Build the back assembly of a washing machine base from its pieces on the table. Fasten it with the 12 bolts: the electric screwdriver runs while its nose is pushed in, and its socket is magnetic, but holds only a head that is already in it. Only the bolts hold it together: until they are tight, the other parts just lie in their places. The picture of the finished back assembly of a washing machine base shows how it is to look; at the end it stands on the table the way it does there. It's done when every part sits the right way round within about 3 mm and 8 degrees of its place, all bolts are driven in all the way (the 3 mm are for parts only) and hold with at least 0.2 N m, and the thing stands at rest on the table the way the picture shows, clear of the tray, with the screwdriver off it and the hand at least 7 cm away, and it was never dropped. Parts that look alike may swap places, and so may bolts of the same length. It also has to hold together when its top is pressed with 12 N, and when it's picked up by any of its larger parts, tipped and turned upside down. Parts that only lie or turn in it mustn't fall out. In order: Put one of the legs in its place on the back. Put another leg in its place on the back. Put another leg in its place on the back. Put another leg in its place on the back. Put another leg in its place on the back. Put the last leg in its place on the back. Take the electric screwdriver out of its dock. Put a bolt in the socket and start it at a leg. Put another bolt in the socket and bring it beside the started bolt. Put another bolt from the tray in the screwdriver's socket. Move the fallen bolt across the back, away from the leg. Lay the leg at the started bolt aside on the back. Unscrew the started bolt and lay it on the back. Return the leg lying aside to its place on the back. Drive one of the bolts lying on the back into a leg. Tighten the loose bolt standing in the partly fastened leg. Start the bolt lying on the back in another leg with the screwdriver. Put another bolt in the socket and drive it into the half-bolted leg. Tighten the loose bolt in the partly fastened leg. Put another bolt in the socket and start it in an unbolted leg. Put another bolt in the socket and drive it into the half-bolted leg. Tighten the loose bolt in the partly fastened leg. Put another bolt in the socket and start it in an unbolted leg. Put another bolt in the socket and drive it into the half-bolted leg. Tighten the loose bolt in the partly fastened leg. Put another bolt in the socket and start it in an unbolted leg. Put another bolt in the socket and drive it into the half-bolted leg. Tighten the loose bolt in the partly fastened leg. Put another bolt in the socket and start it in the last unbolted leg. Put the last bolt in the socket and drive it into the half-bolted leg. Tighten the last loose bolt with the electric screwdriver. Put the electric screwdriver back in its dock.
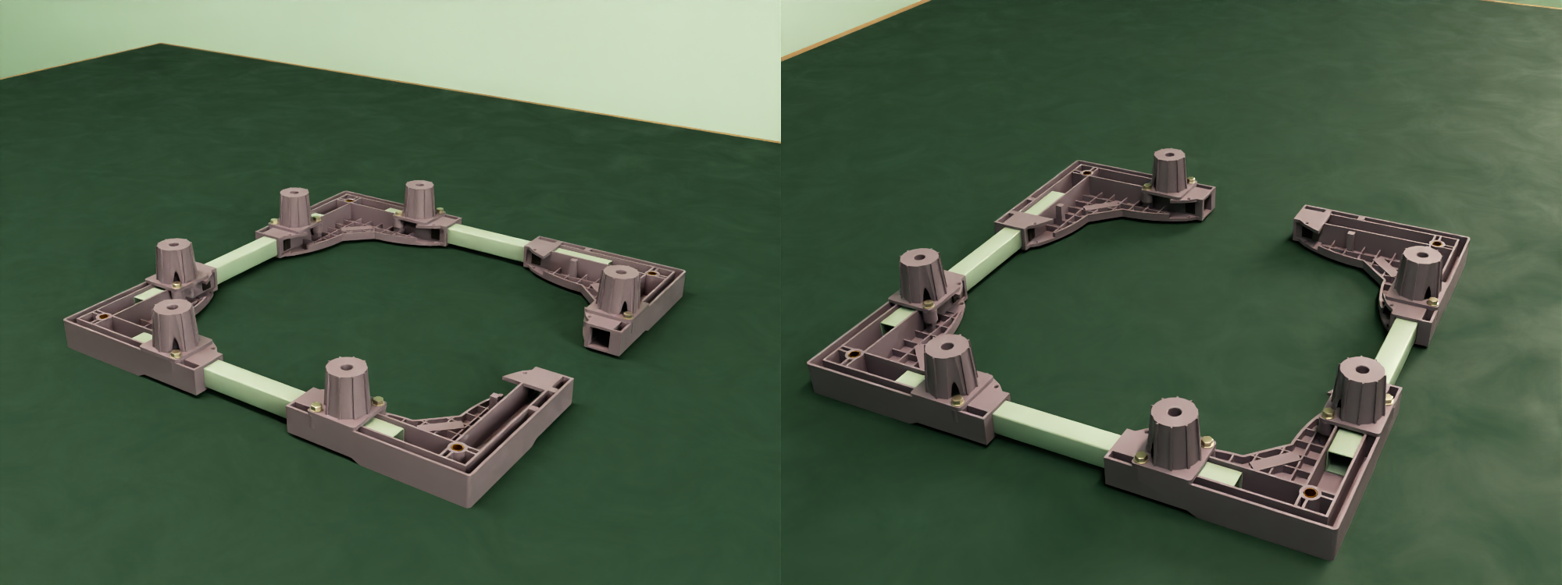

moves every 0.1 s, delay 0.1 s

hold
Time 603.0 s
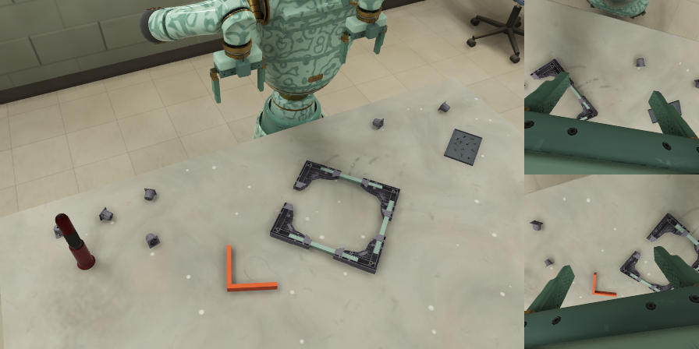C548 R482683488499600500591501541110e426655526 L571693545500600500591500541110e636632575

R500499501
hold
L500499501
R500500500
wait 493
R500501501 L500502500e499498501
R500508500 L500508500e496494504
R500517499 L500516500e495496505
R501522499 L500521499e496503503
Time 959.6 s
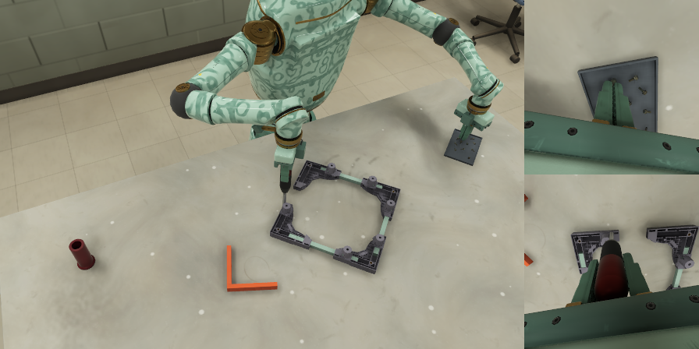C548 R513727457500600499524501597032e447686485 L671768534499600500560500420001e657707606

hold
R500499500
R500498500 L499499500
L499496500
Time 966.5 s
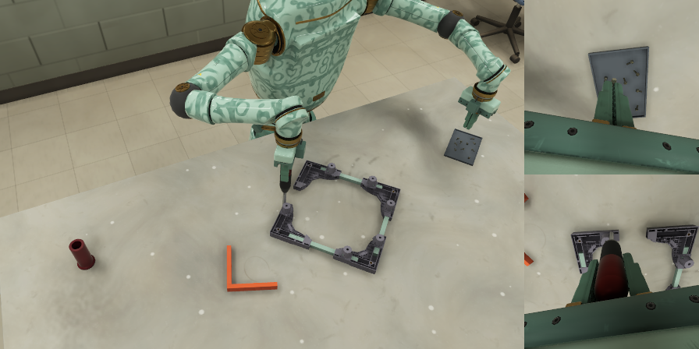C548 R513727457501600499524501597032e447686485 L669754533497600498568500427001e660701607

R487501504499500490500 L476481487495465509500
R484502505498500488500 L474480485495460511500
R483503505498500488500 L473480485496458513500
R483503505498500488500 L473479486497459515500
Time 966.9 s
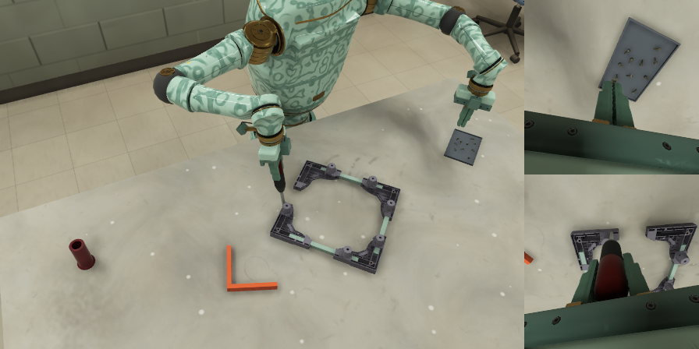C548 R507728458518598494524501597031e436681495 L659746527488598487596508474001e661697607

R483504504498500489500 L474479486498459516500
R484505504499500490500 L474479486500459518500
R487504503499500492500 L474480485501460519500
R490503503499500495500 L474483485502461520500
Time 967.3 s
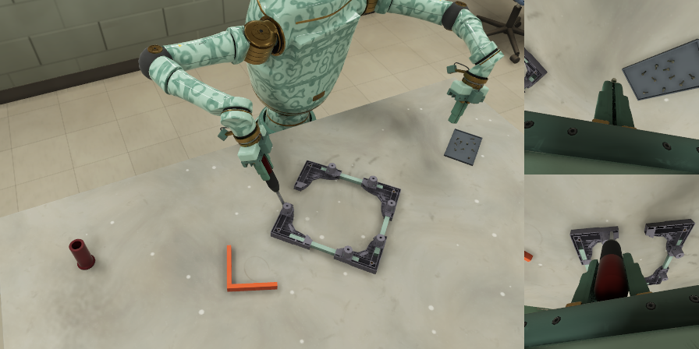C548 R500729460538592490524500597031e425674510 L648737521476594474588532534001e661693607

R493501502500500498500 L474489485503462521500
R496499502500500500500 L474496486504462522500
R498497502 L474501486505463524500
R499496501 L474505486506464525500
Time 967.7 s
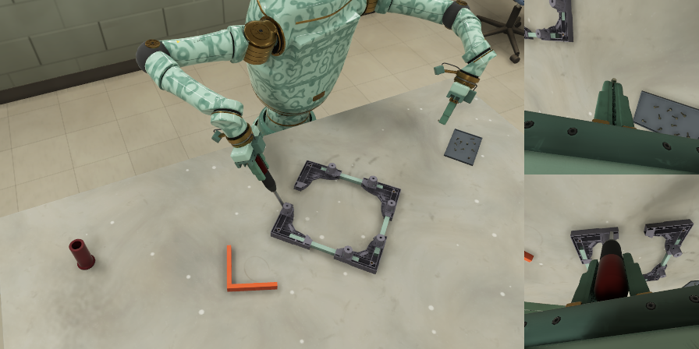C548 R498730461541590489524500597031e422672515 L637733514466586462541550576001e662692607

R500493500 L473508486507465526500
R500490500500500500500 L473508486508466527500
R502485500501500502500 L474508486509468528500
R504481500501500505500 L474509486510469529500
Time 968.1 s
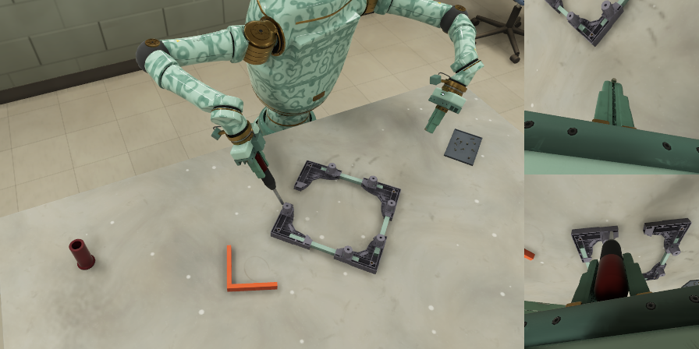C548 R498727461540591490524500597031e422672515 L625737508457576451477543587001e661696606

R505483500 L475509486510471529500
R505487501500499501500 L475508486510474527500
R509487502501498500500 L475509485508480521500
R517486503502498500500 L477510483505486515500
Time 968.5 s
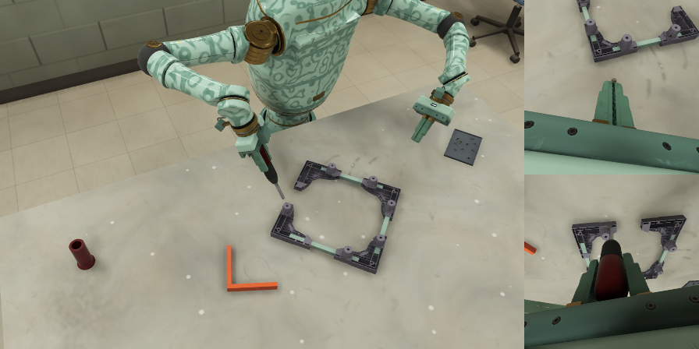C548 R500720461536593491523500597031e424672512 L613740502450565443431511572001e659701604

R529485504502496501500 L481511483503493509500
R538485507503495501500 L485510485
R543486507504494501500 L489507488500499500500
R545488508504493500500 L492504492
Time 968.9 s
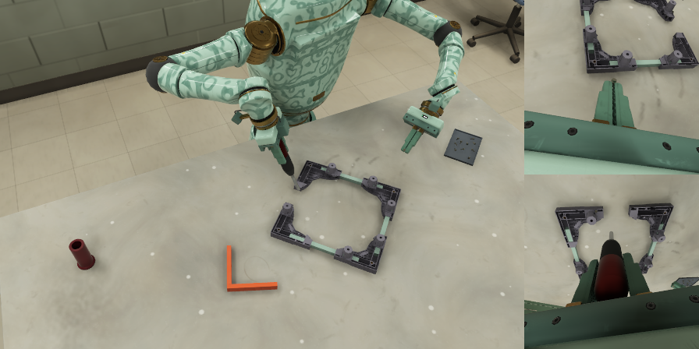C548 R514714463535594497518496598031e431676501 L605745495448561440424500566001e655705597

R547489508503493500500e541521462 L496502496
R547488509503494500500
R547487510504494500500
R547488509504493500500
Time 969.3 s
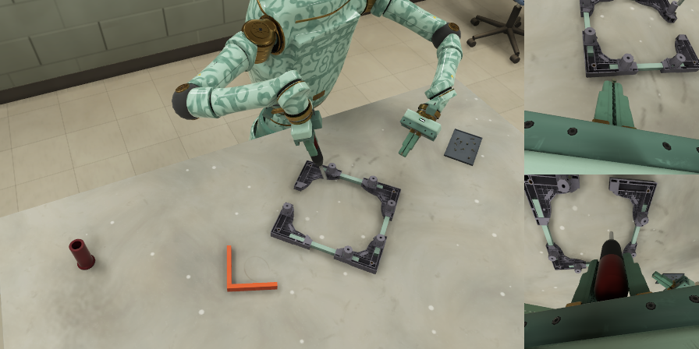C548 R534710466533594506508491599031e449685484 L604746493449561440424500565001e654705594

R548488509504493500500
R546489510504494500500
R546489510504494499500
R546489509504493499500
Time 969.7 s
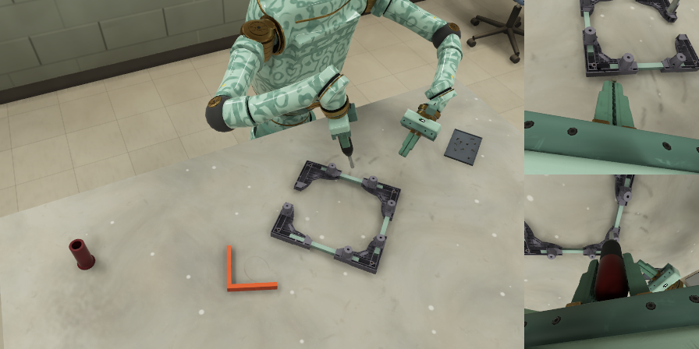C548 R555705470531594516498484599031e471687474 L604746493449561440424500565001e654705594

R546490509504493499500
R547490510503494499500
R546490509503494499500
R544491508504494499500
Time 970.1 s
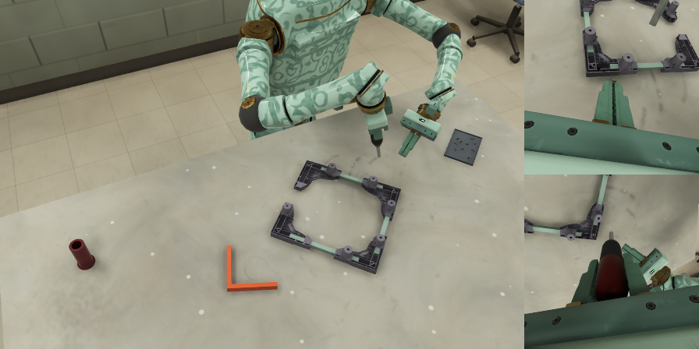C548 R576701474529592525487478597031e493684471 L604746493449561440424500565001e654705594

R538496508503495499500
R531502507502497499500
R520507507502498499500
R510510506
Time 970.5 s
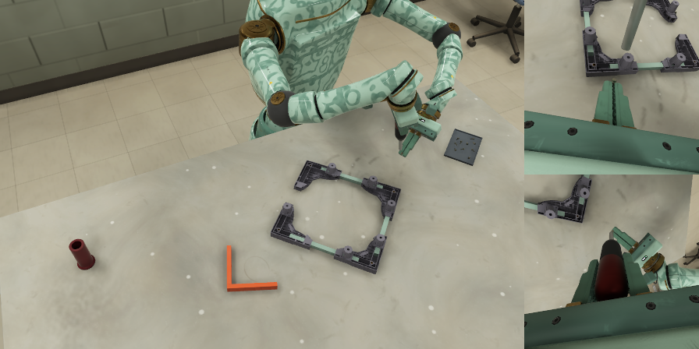C548 R591701477527591531481474595031e511682473 L604746493449561440424500565001e654705594

R504509504
R502506502
hold
R499500501
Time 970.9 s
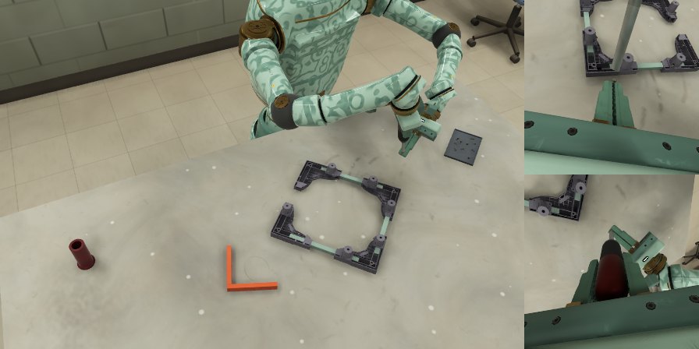C548 R594705479528591531480473594031e513685474 L604746493448561440424500565001e654705594

hold
hold
hold
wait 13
R500500501
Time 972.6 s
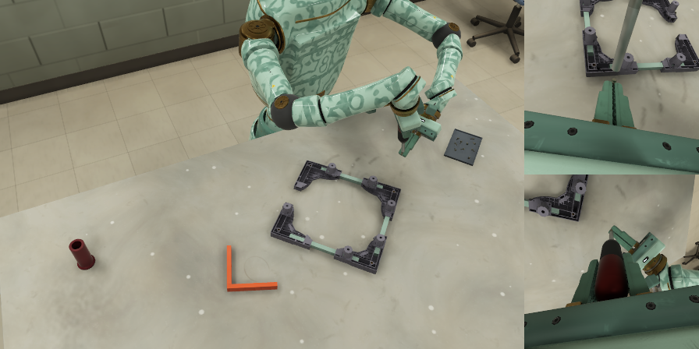C548 R594705479528591531480473594031e513685474 L604746493448561440424500565001e654705594

R499502502
R499503503
R499503502
R499503502
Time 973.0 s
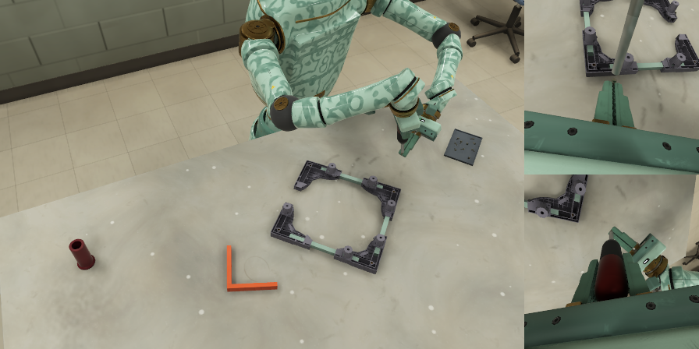C548 R594707479528591531480474594031e513686474 L604746493448561440424500565001e654705594

R500502502 L500499501
R500501502
R500501502
R500501501
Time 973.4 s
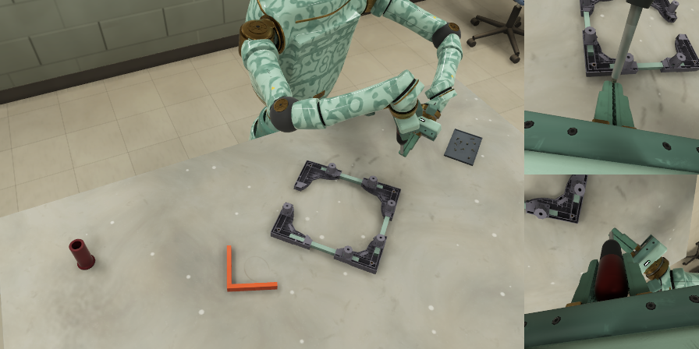C548 R594708480528591531480473594031e513687474 L604746493448561440424500565001e654705595

hold
R500499500
R500499500
R501499501
R501499502500499499500
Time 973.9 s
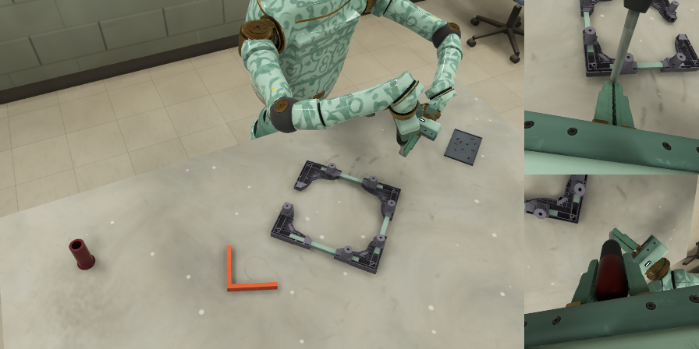C548 R594709480528591531480473594031e513688474 L604746493449561440424500565001e654705595

R499499503499496498500
R498499503497491497500
R498499501495483494500
R499499500494477492500
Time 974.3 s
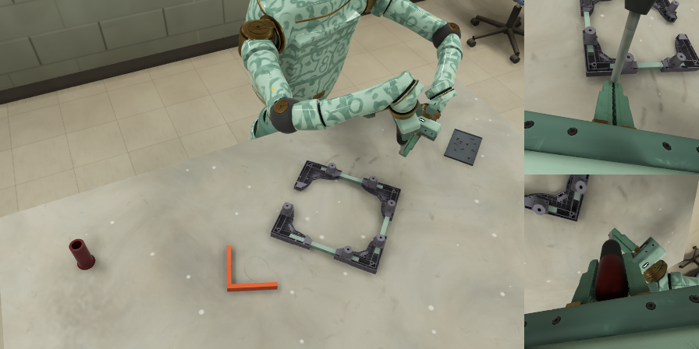C548 R594709480528591531473476593031e513689474 L604746493448561440424500565001e654705595

R499499500493474491500e507511502
R500499500492473491500
R501499501492473491500
R500498502492474491500
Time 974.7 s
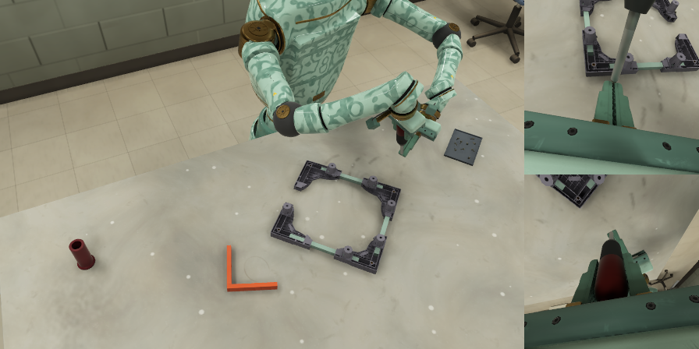C548 R594709480528591532438491578031e516693475 L604746493449561440424500565001e654705594

R499499502491474490500
R498500501492473490500
R499500500492473490500
R500499500492473491500
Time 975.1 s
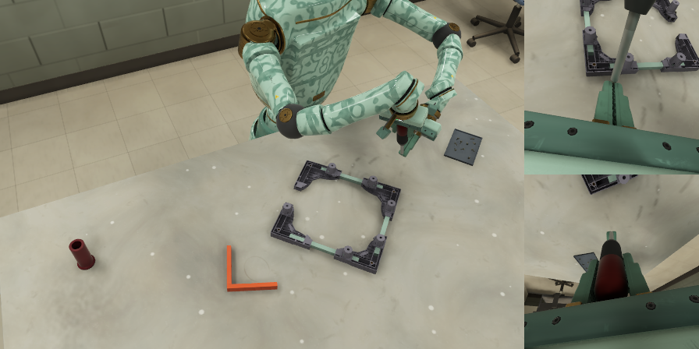C548 R594709480528590532412510547031e517696476 L604746493449561440424500565001e654705594

R499499501492474491500e503501502
R499499501491474490500e499499500 L500499501
R499499500491473491500
R499499500492474492500e501498499
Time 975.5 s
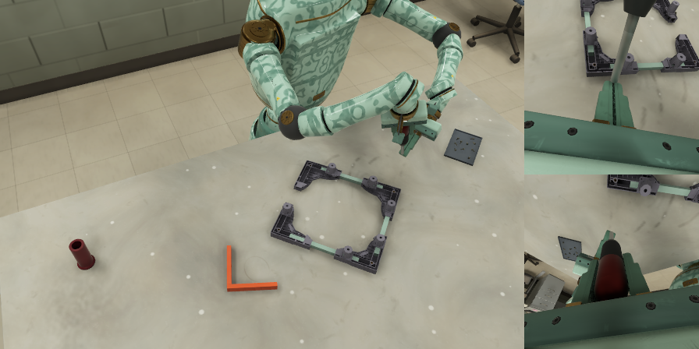C548 R594709480528590533404528506031e519697477 L604746493449561440424500565001e654705594

R500499500492476491500e499499499
R499499500493478492500e498498499
R499498501494484494500
R499499501496490496500
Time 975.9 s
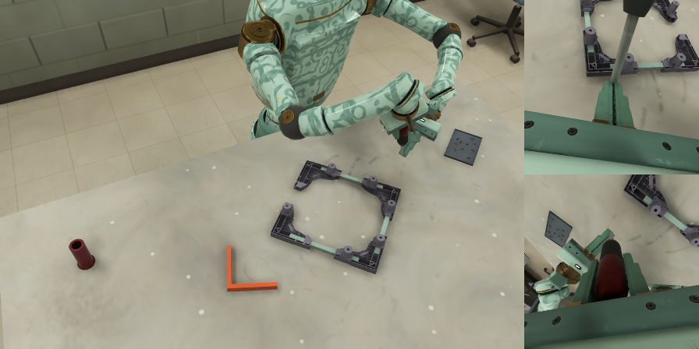C548 R594710480527590533414538467031e519697477 L604746493449561440424500565001e654705594

R500499501498495498500
hold
hold
hold
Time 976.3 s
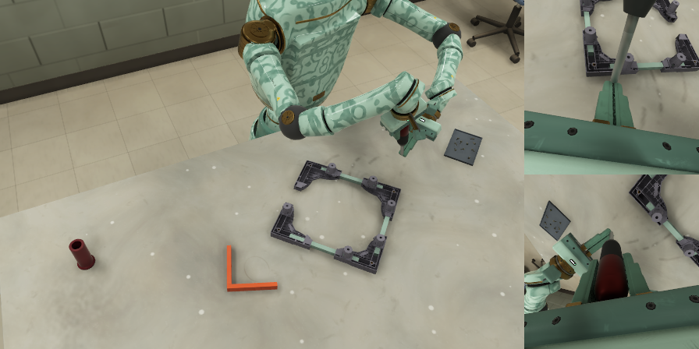C548 R594710480527591533418540458031e519697477 L604746493449561440424500565001e654705594

hold
hold
hold
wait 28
L499500501500500500540
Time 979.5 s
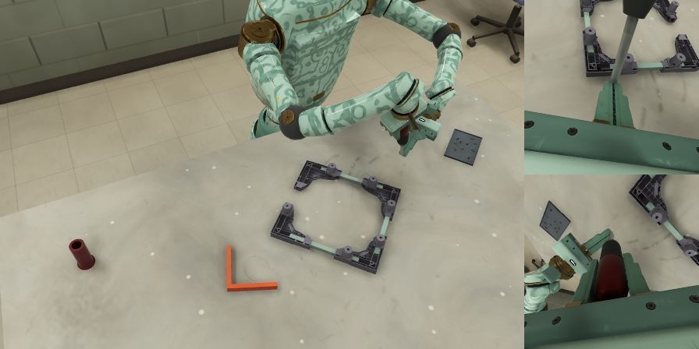C548 R594710480527591533418540458031e519697477 L604746493449561440424500565001e654705594

L499500501500500500540
L500499500500500500530
L500499500
hold
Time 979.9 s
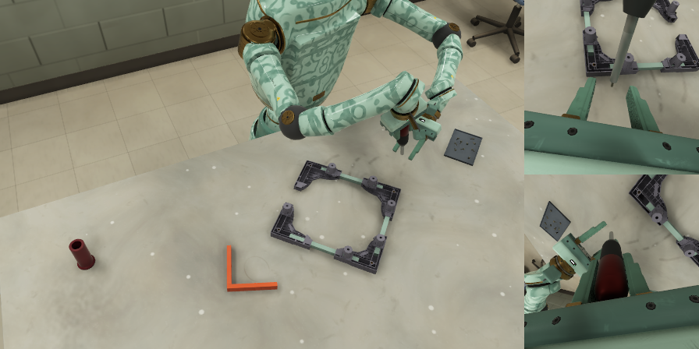C548 R594710480527591532418540458031e519697477 L604746493449561440424500565046e654705594

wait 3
R499497500 L500498502
R498495499 L502496504
R495492497500501500500 L506494507499501500500
R490489494500503502500 L509491510499502498500
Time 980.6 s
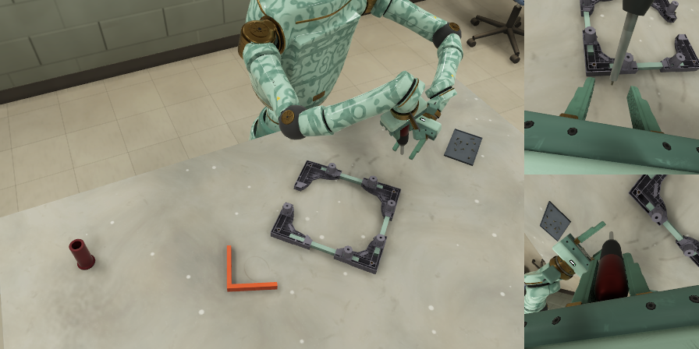C548 R593709480527591532418540458031e519697477 L604745494449561440424500565046e654705595

R484488492501507504500 L512489512498504495500
R476490490501512506500 L515491513495510489500
R469494487501517508500 L518496513492516482500
R464498485501521509500 L519501511489522476500
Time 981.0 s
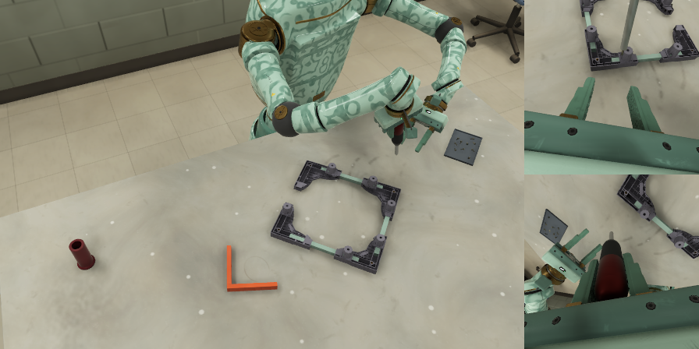C548 R587705476525592530412535467031e513692474 L610742498449563441430509571046e657702600

R461501485501523510500 L520505510488527473500
R460501486501524511500 L520508509488530471500
R461502486500524510500 L521509509489532471500
R461502486500524509500 L521509509490533472500
